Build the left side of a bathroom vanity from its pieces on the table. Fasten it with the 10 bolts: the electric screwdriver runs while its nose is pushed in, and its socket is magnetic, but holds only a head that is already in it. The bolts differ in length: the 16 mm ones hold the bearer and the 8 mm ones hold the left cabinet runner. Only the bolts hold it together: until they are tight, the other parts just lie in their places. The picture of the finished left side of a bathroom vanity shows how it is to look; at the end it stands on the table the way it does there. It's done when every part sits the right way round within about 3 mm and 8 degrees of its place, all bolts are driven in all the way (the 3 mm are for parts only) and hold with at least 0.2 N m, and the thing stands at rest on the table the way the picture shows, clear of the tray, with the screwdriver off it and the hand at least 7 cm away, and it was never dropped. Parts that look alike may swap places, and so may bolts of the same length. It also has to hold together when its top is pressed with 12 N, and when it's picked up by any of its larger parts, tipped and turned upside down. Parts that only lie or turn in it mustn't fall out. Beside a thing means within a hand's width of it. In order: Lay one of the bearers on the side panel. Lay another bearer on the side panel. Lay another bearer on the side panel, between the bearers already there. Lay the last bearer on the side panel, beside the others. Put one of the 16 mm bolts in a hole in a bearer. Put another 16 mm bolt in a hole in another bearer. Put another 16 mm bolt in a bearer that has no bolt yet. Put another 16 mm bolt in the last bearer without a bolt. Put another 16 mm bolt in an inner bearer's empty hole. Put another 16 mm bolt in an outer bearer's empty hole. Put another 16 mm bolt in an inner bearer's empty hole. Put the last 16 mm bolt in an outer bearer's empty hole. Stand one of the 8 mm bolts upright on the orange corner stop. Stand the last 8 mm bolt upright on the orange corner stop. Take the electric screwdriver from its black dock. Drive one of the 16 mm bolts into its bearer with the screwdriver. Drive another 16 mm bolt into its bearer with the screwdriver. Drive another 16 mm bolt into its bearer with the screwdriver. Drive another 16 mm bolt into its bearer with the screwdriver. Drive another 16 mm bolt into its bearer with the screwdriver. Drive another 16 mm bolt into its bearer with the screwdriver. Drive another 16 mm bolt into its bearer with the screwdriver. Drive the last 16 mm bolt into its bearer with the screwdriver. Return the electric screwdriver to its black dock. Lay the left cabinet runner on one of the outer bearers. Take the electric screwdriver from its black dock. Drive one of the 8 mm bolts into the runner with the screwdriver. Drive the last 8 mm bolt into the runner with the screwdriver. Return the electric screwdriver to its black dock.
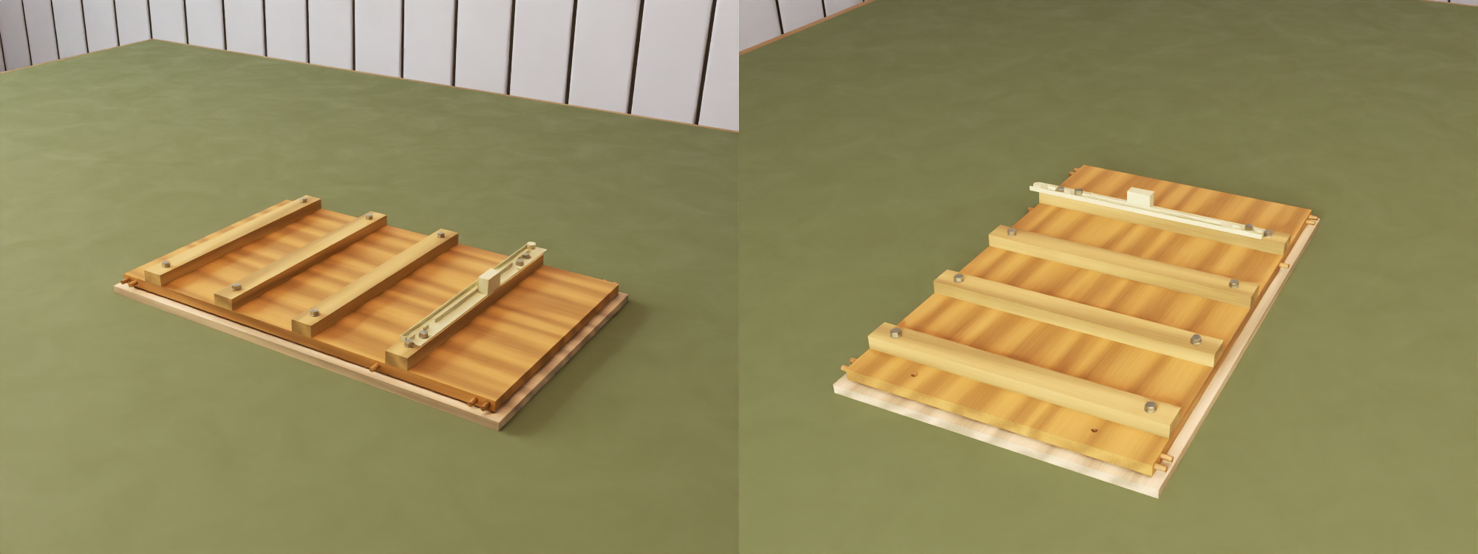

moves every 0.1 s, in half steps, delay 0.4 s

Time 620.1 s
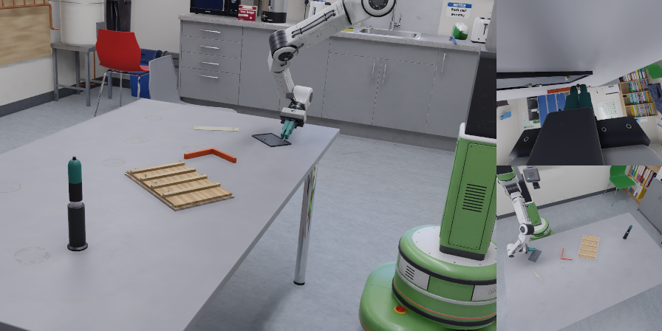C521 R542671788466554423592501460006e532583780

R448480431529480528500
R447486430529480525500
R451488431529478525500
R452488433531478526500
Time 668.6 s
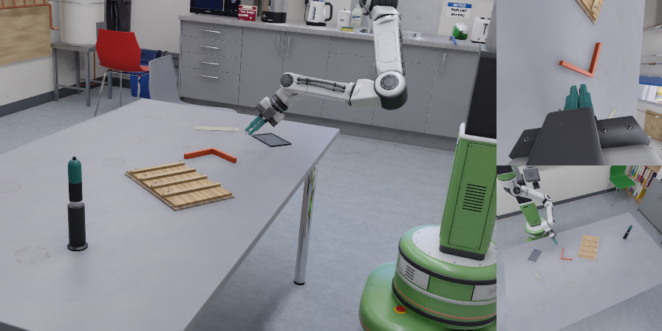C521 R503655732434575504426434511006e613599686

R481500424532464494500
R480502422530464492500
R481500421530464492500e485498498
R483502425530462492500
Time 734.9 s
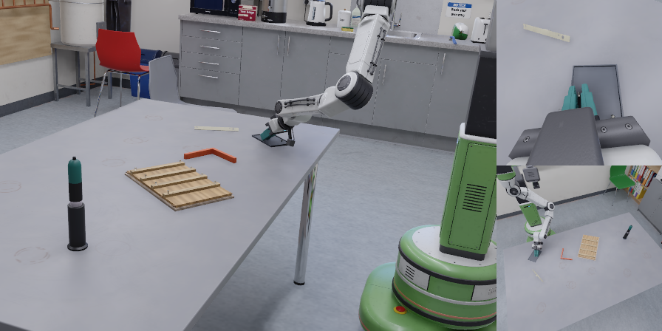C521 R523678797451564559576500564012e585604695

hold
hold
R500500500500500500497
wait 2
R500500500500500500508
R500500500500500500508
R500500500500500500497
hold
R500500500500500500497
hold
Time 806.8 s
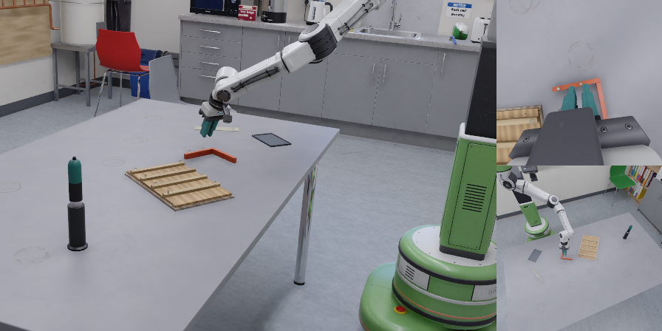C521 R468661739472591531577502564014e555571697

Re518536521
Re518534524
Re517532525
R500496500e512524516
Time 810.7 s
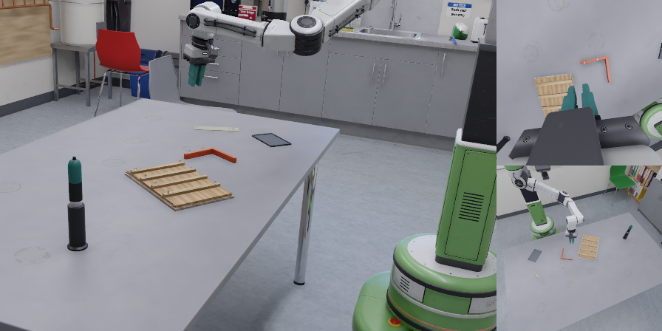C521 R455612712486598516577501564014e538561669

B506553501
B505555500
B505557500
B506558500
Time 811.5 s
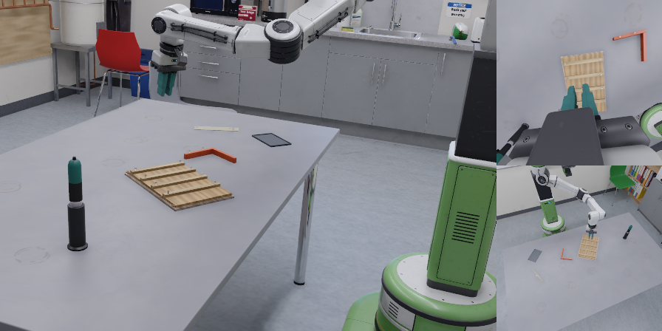C521 R434612669486598516577501564014e518561627

B506559500
R501498502 B506559500
B506558500
B506557501
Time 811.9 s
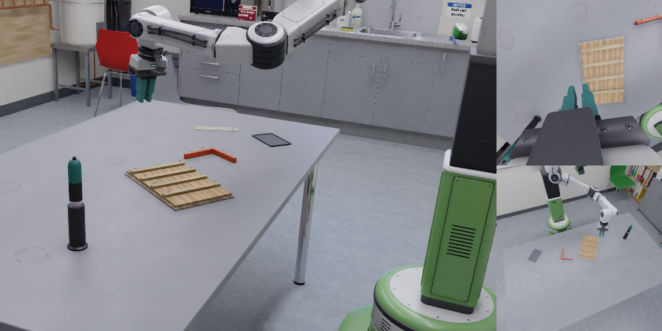C521 R423612648486598516577501564014e506561603

B506555501
B506553500
B505552500
B505549500
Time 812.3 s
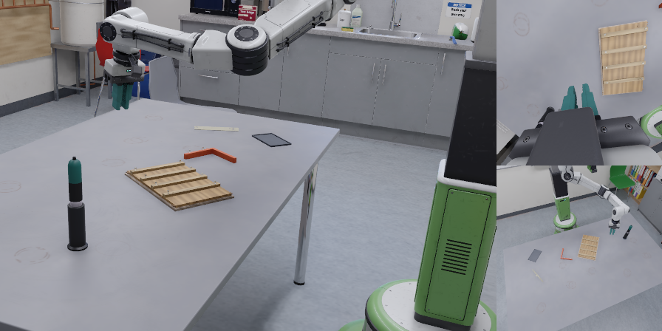C521 R412612625486598516577501564014e494561579

B505546500
B504543500
B504540500
B504537500
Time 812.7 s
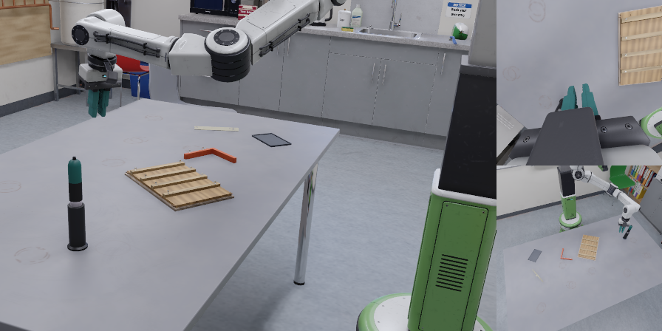C521 R401612604486598516577501564014e484561559

B504533500
B503529500
B502526500
B502522500
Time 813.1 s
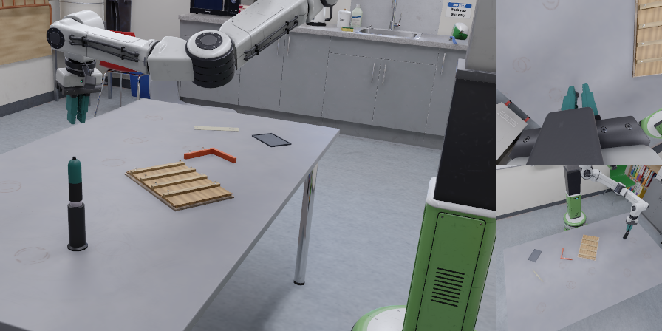C521 R393612588486598516577501564014e476561542

B502517500
B501513500
B501509500
hold
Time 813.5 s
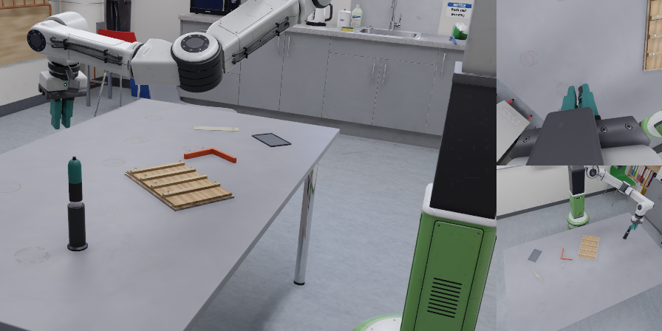C521 R388612577486598516577501564014e471561532

hold
hold
hold
hold
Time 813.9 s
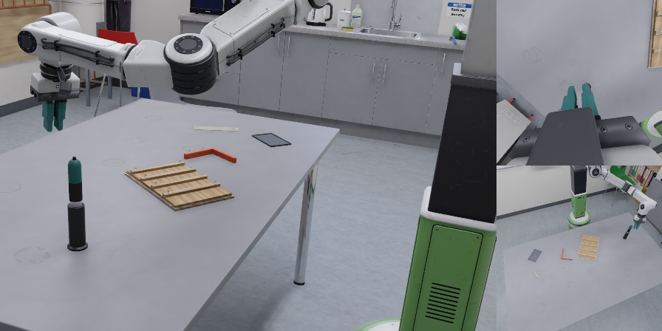C521 R386612573486598516577501564014e469561528

hold
hold
hold
hold
hold
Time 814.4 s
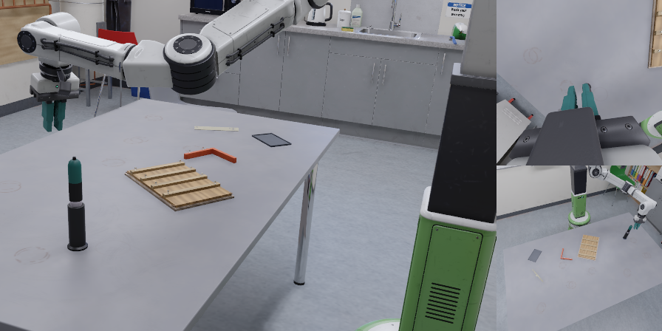C521 R387612573486598516577501564014e469561528

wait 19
R502500499500502500503
R504500499497506500500
R509498495494510500510
R515494487494518500500
R522494476492528499510
R530492471487538498500
R535492470486546496510
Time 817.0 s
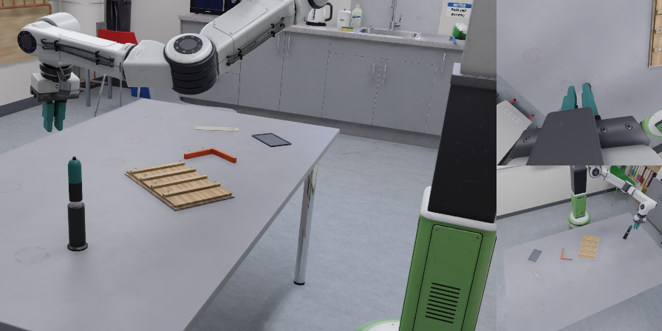C521 R387612573486598515580502561024e469561528

R536496466485550495500
R536498466486550493510
R536500469488548492500e513476478
R533504474489544494504
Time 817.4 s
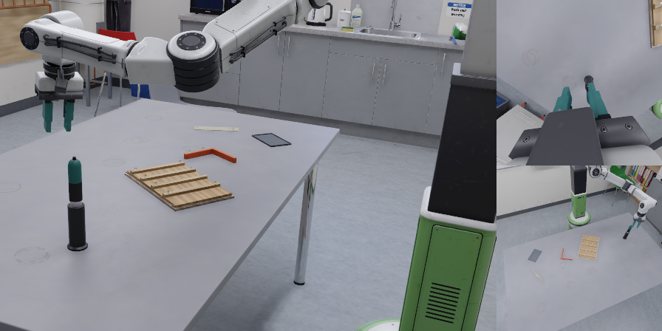C521 R392611568490599511591505541038e472558524

R526512478492534494500
R518516484495524494500
R509516492497512497500
R500512497
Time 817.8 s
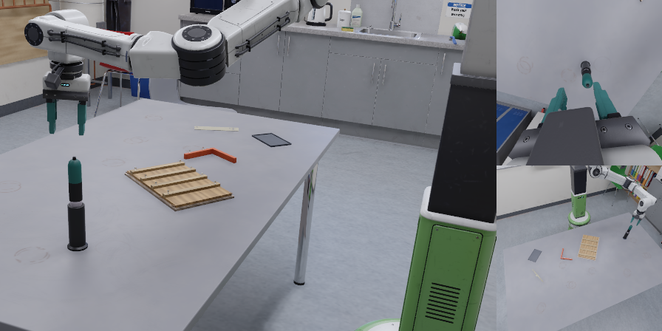C521 R400611561497600503600503506056e475553520

R499506498500500500500
R500502500
hold
hold
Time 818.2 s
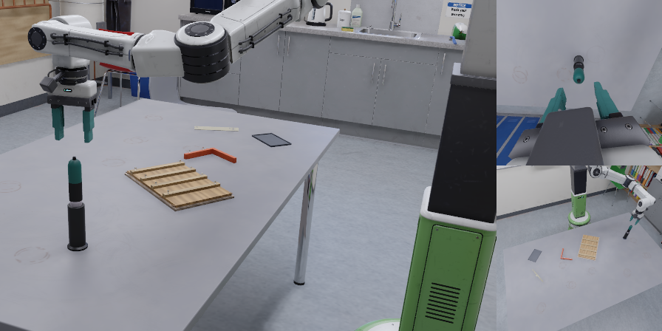C521 R403614558500600500600500491056e476554519

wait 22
R500508500
R500524500
R497542500
R496556501
R497564500
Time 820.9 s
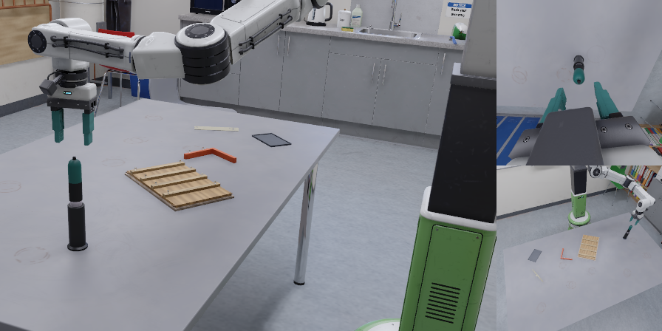C521 R403615558500600500600500491056e476554519

R500568503e501526513
R501562502
R501552502
R501538502
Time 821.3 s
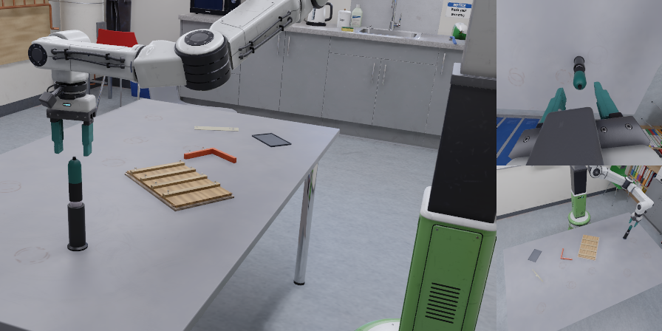C521 R402627558500600500600500491056e476560522

R501526502
R500514500
R500504500
hold
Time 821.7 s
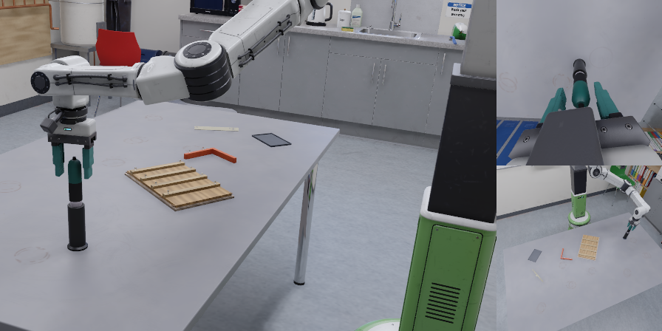C521 R402638559500600500600500491056e476565525

R501498502500500500460
R500498500500500500460
R500500500500500500460
hold
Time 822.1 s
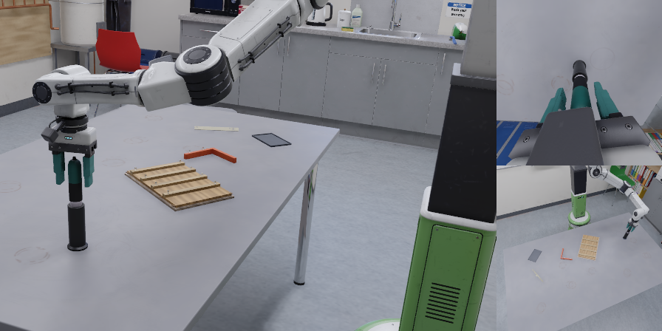C521 R402640559500600500600500491056e476565525

R500500500500500500460
R500498500500500500463
hold
R497498500498500501500
hold
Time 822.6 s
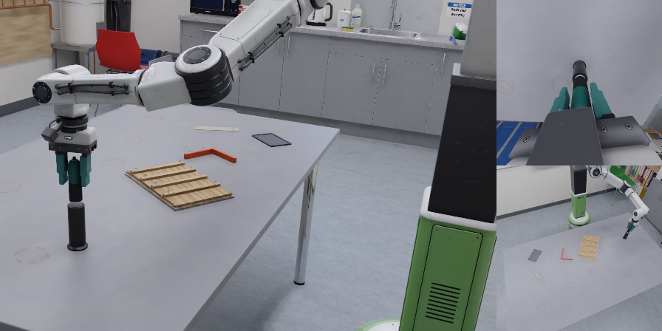C521 R402640559500600500600500491033e476565525

hold
hold
hold
hold
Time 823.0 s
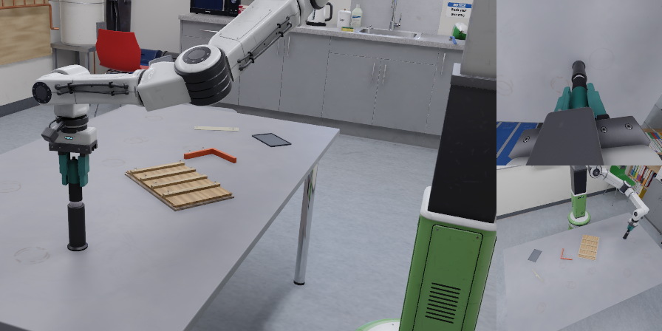C521 R403640559501600500600499491031e476565525

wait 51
R497492500
R498482501
R502464499
R503444495
R502424496
R501410502e496456480
R501398504
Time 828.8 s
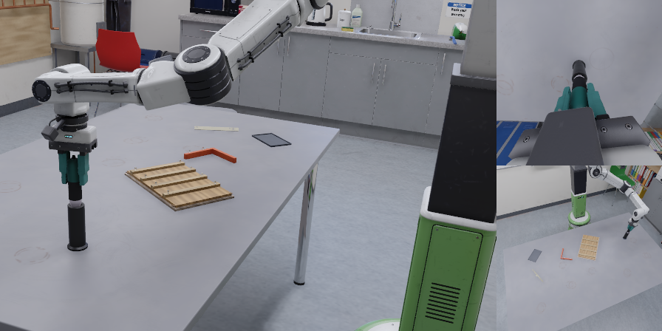C521 R402638559500600499600500491031e476564524

R501394502
R513408518500504500500
R531430542500510500500e498472489
R551462567500514500500
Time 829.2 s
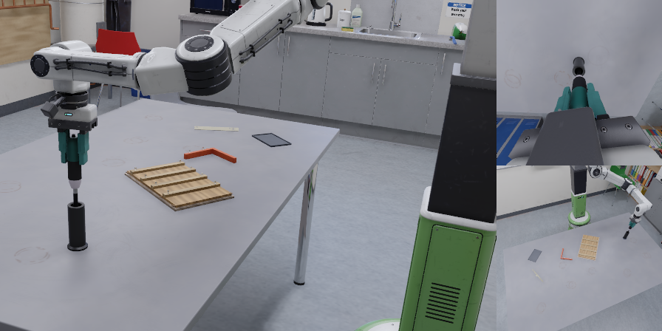C521 R403622559500600499600500491031e476556520

R562490581502516499500
R568504587502516499500e499516508
R569506586500518500500
R568506584500518500500
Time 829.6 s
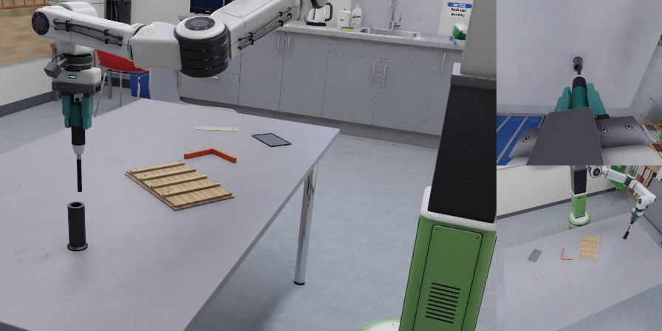C521 R407604565499600499599501486031e475550518

R564508582502518499500
R561508582502518499500
R561510582500516500500e471516531
R564510582500516500500
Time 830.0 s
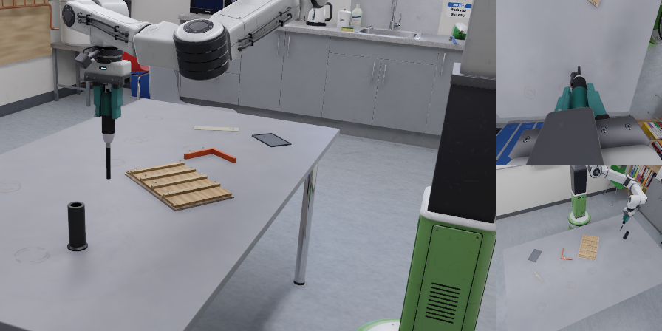C521 R422605583499600499596501474031e474554520

R567510583502518499500
R568512584502518499500e457498545
R569516583500518500500e448490550
R567518580500518500500
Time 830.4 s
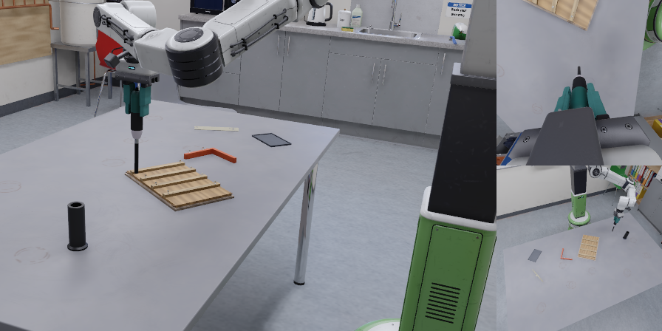C521 R435607600499600500592501462031e469558527

R564520580500516500500
R564522582500516500500
R564524585500518500500
R565526584502518499500
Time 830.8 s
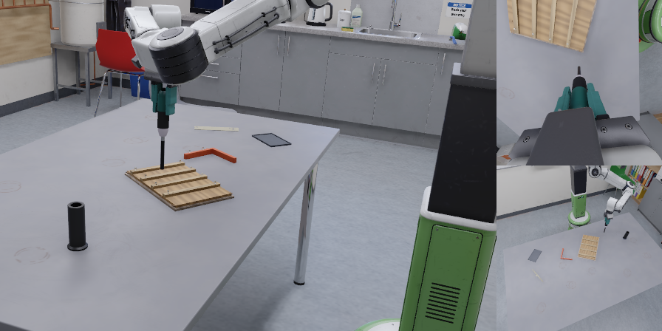C521 R450611618499600500586501450031e459559538

R564526580502516499500
R563526578500516500500
R560526578501516502500
R552530572501514502500
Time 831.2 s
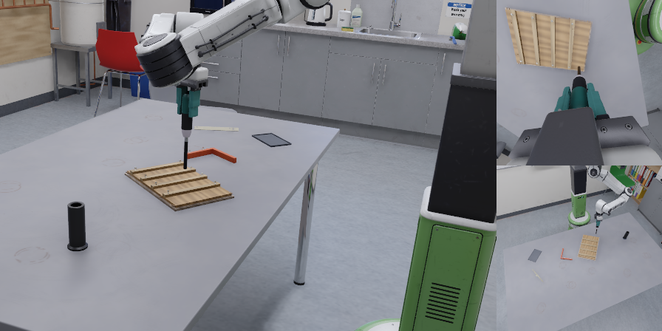C521 R463616636499600500579500439031e452566557

R544534560500512500500
R531534542502508499500
R515532524502504499500
R505522509500502500500
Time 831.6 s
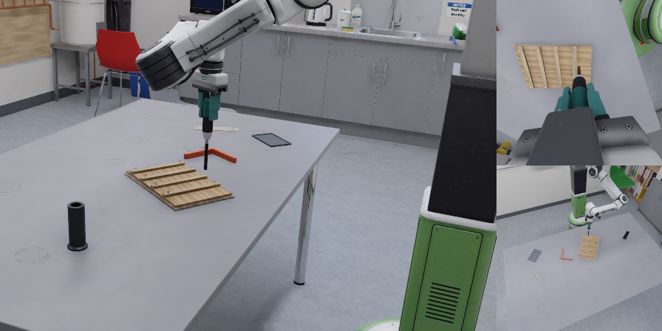C521 R477622652499600500572501430031e450572576

R501512502
hold
R499500498
hold
